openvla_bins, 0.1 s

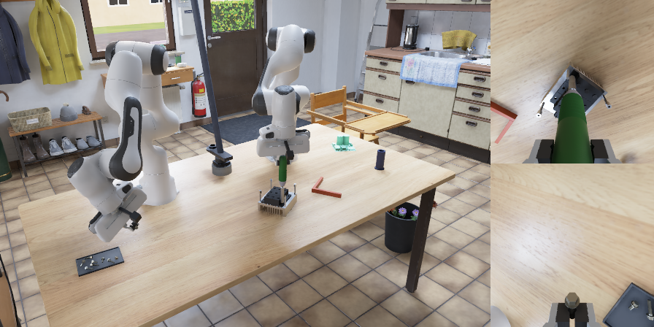R -377 209 1303, 46 71 53, -52 70 -49, 4. L 144 -6 1484, 3 91 42, -99 9 -14, 30. Camera 845, -3 -91 -41

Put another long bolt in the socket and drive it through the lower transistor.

146 124 130 126 123 110 14 128 128 128 128 128 128 1
